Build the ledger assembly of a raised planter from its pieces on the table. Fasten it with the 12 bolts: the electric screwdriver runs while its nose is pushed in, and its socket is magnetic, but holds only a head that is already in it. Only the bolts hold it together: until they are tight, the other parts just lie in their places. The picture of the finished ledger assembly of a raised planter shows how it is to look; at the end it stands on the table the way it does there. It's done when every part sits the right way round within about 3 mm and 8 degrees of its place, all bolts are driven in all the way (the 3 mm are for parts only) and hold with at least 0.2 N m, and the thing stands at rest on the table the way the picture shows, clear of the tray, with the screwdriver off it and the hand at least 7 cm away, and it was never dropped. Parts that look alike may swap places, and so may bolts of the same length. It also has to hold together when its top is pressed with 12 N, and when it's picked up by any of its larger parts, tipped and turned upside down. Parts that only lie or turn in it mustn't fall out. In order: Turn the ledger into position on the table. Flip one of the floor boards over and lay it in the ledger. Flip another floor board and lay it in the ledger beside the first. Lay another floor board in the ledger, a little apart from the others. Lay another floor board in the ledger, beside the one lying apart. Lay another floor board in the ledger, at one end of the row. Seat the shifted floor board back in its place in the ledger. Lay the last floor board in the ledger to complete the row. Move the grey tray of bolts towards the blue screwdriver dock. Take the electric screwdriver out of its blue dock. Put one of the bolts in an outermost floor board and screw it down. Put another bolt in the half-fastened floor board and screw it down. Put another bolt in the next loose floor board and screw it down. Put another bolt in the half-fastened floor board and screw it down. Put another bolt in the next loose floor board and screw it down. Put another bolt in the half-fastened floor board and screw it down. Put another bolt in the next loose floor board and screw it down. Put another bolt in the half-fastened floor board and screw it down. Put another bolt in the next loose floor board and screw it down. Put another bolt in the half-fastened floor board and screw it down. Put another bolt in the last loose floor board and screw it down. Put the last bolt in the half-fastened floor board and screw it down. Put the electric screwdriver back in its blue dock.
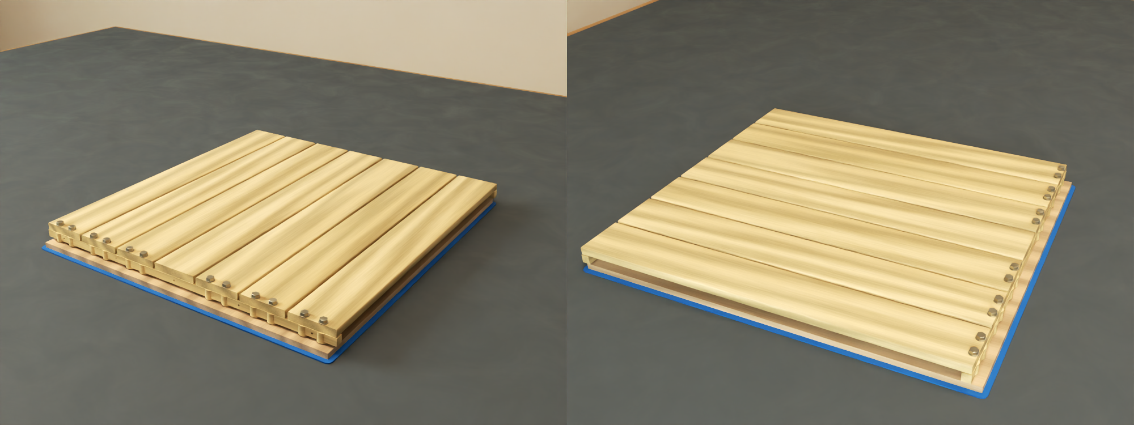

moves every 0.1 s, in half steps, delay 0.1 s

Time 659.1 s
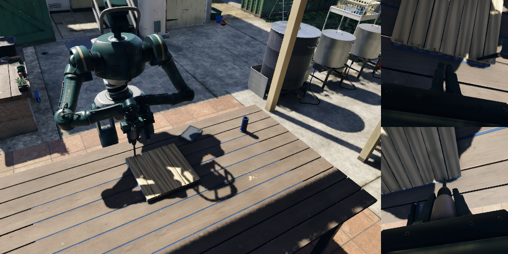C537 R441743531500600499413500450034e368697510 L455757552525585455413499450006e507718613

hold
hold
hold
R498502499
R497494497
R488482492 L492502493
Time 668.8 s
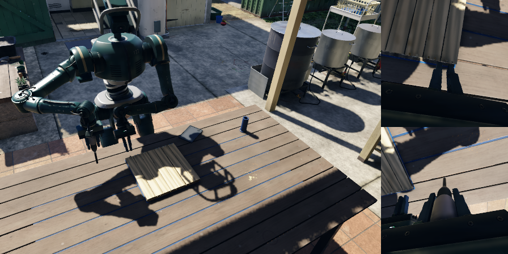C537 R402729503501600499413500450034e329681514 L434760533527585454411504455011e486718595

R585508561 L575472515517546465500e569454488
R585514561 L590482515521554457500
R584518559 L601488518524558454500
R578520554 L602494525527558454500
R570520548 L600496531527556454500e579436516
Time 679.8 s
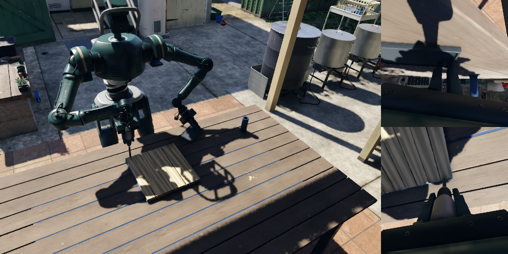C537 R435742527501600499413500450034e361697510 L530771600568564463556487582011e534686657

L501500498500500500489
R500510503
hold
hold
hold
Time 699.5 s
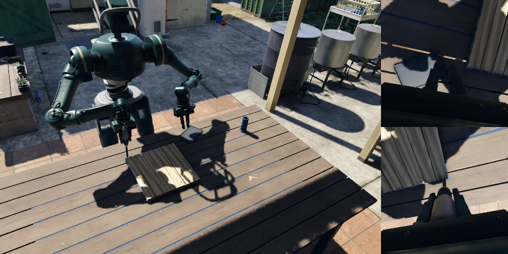C537 R431740525500600499413500450034e358697510 L509749573518594470413500450020e520710660

R499510502
R500510500
R500512500
R500510500501500498500
hold
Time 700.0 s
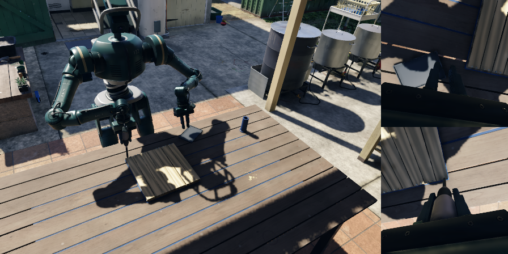C537 R431741525501600499413500450034e358697511 L509749573518594469413500450020e519710660

hold
R500504503500500500500
hold
hold
R500506500e498510506
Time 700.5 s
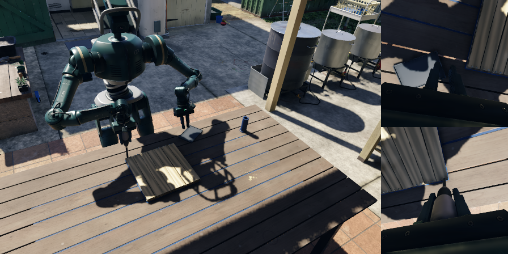C537 R431741525501600498413500450034e358697511 L509749573518594470413500450020e519710660

R500508500
hold
R500508500
hold
R500510500
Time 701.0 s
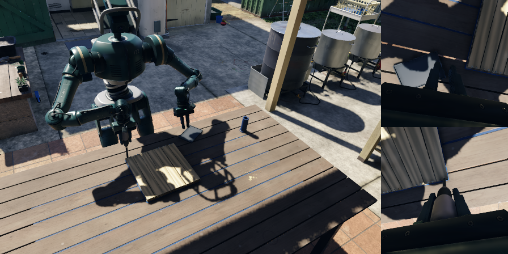C537 R431742525501600499413500450034e358698511 L509749573518594469413500450020e519710660

hold
hold
hold
R499508502
hold
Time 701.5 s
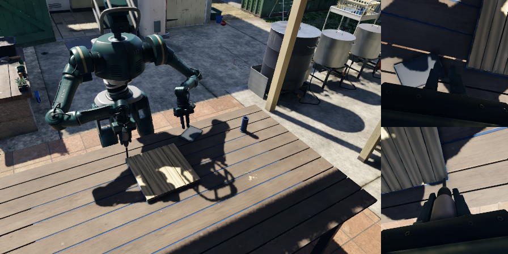C537 R431742525501600499413500450034e357699511 L509749573518594469413500450020e519710660

R500510500
hold
hold
hold
hold
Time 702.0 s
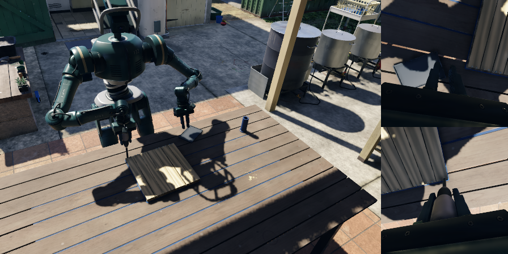C537 R431742525501600499413500450034e357699511 L509749573518594469413500450020e519710660

hold
R499510502
hold
hold
R500508500
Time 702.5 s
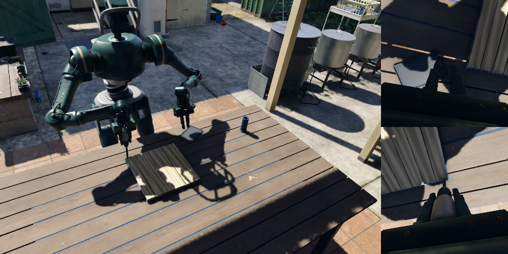C537 R431742525501600499413500450034e357699511 L509749573518594469413500450020e519710660

hold
hold
hold
R499510502
hold
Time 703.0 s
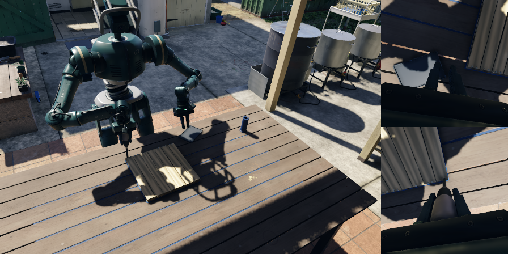C537 R431743525501600499413500450034e357699511 L509749573518594469413500450020e519710660

hold
R500508500
hold
hold
hold
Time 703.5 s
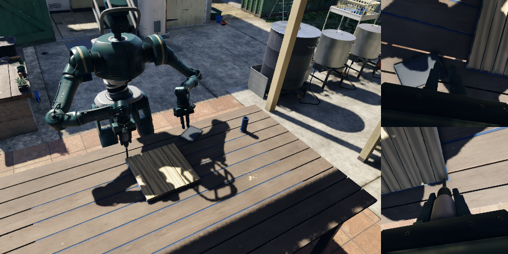C537 R431743525501600499413500450034e357699511 L509749573518594469413500450020e519710660

R500510500
hold
hold
hold
hold
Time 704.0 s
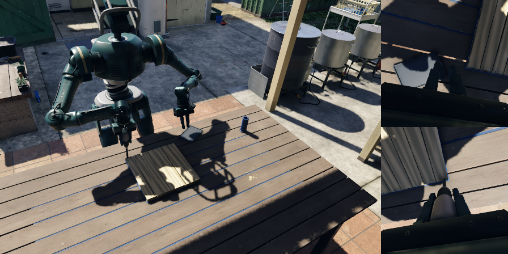C537 R431743525501600499413500450034e357699512 L509749573518594469413500450020e519710660

hold
R499510502
hold
hold
R500508500
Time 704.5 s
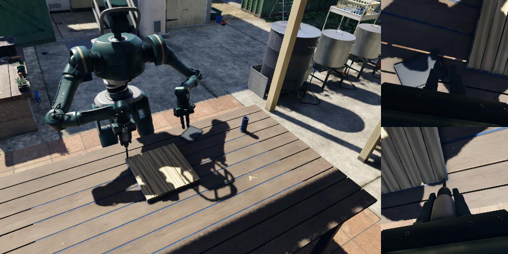C537 R431743525501600498413500450034e357699512 L509749573518594469413500450020e519710660

hold
R500510500
hold
hold
hold
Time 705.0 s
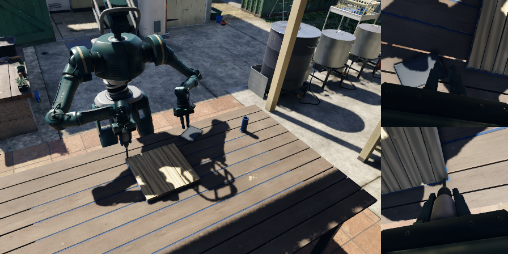C537 R431743525501600499413500450034e357699512 L509749573518594469413500450020e519710660

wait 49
R499504502
R499494502
R499478502
R499460502e505478488
R500442500e508456478
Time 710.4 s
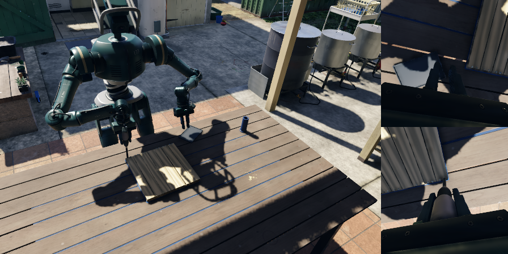C537 R431740526501600499413500450034e357699511 L509749573518594470413500450020e519710660

R501436498e508440473
R500446500e507448477
R500462500
R498478499
hold
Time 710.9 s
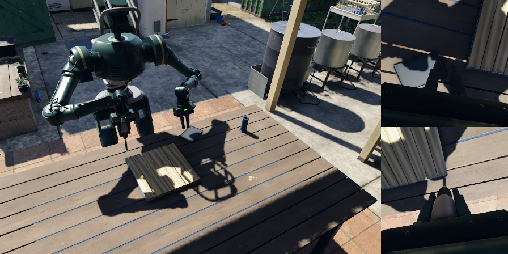C537 R431728525501600499413500450034e359688506 L509749573518594470413500450020e519710660

hold
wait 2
B500501500
B500504502
B501509506
R502498501 B501515509
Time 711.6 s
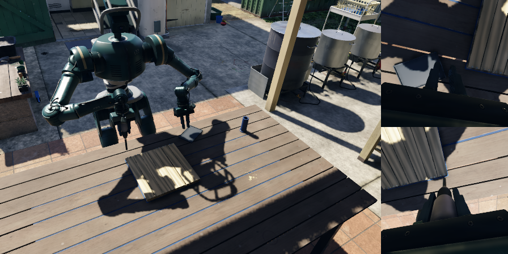C537 R432727526501600499413500450034e361687506 L510749573518594470413500450020e521710662

B502521512
B502526515
B502530518
B502532519
B503535521
